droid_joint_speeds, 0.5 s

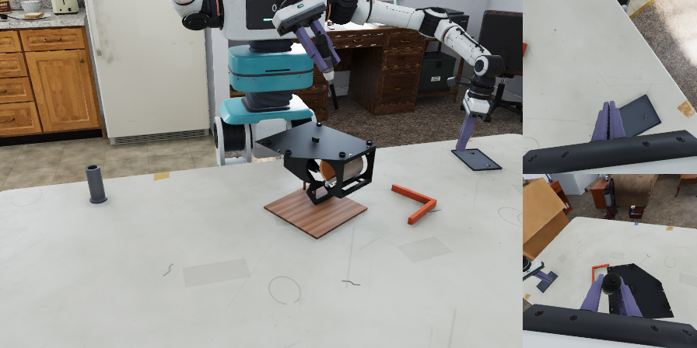R joints 138 22 -115 117 88 -43 89, 472 39 377, 54 40 -74, 31 -91 -27, 30. L joints 49 77 -62 79 89 -79 -118, 401 531 67, -5 -9 -99, -89 46 1, 2. Torso joints 385. Base. Camera 1528 -378 659, -86 20 -47, 23 97 0

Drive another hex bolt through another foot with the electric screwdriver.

[-0.63, 0.11, 0.09, 0.32, -1.54, 0.02, 1.10, 0.99, 0.06, -0.08, 0.04, 0.58, -0.40, -0.16, 2.16, 1.00, 0.000, 0.000, 0.000, 0.000]
